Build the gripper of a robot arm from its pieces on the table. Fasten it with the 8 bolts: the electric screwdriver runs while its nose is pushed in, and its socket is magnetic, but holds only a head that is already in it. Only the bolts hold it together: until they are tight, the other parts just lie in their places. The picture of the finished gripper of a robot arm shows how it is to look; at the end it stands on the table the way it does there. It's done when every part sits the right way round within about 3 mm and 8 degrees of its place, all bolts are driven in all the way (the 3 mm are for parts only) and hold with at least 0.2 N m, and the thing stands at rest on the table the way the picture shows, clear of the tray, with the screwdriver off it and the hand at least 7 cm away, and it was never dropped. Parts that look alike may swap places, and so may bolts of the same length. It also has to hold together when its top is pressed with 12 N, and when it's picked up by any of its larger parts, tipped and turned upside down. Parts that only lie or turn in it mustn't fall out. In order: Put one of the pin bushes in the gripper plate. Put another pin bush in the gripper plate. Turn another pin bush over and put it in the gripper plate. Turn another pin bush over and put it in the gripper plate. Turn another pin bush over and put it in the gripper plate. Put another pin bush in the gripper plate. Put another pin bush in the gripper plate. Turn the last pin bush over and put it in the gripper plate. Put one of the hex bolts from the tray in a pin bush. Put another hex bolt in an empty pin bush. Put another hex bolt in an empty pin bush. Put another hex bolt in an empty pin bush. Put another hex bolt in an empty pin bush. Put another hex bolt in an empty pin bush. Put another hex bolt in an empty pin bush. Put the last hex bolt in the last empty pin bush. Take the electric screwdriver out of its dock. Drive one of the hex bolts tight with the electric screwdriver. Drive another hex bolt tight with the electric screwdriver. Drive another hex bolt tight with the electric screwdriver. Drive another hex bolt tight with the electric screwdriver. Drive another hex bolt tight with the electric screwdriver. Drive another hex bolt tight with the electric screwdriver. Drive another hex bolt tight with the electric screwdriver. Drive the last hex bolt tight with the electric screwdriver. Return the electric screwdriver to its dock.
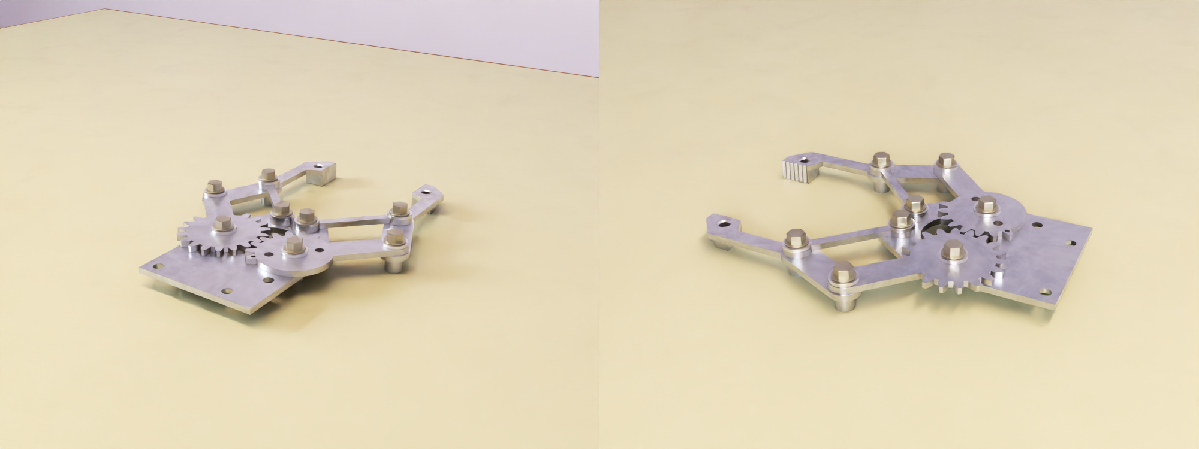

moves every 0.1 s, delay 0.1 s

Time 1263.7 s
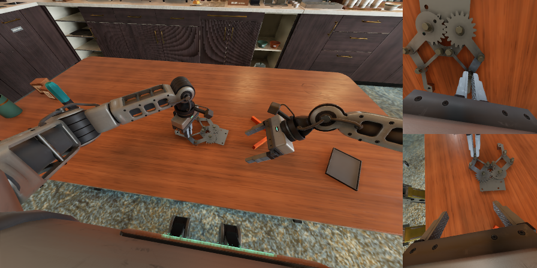C552 R532598317434573515522500598103e619539257 L485612336500600501451501413011e421561302 E508552

R462505536503506512500 L500500500500500500507
R463504536504506512500 L500499500
R463503535504506513500e476520523 L500491500
R463504535503506512500 L499481501500500500531
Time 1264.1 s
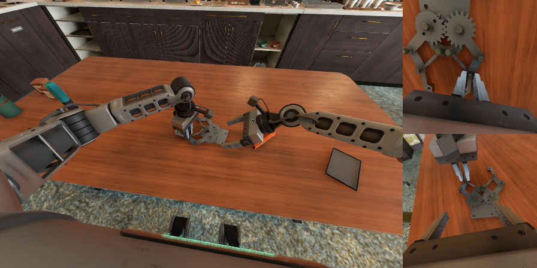C552 R518600330424561523529500596103e609548268 L485611336500600501451501413017e421561302 E508552

R467505532503506511500 L493471504499501502500
R472506526503505509500 L485463507499502503500
R482509517502503506500 L476461513499504505500e490468510
R491511509501502503500 L467464518498506508500e487458510
